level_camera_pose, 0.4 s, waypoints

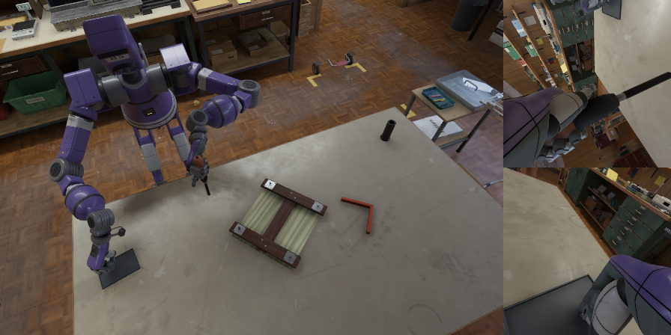R -597 1102 380, 9 99 -4, -42 0 -91, 0, tips 21 44 80, 17 47 124, 6 43 74, -10 40 66. L -178 805 575, 68 33 -65, 71 -9 70, 0, tips 65 -96 79, 21 -30 71, 5 -26 63, -11 -25 56. Base. Camera 1119, -4 79 61, 100 5 0
R351775345509599496458500409000t500500500i500500500m500500500r500500500 L455701394568533435571491570000t500500500i500500500m500500500r500500500 B500500500

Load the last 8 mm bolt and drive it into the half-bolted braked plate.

R351775347510599495458500409001i499500500m500499500 L455701394568533435571492570000t499500501i500500498m500496498r500497496
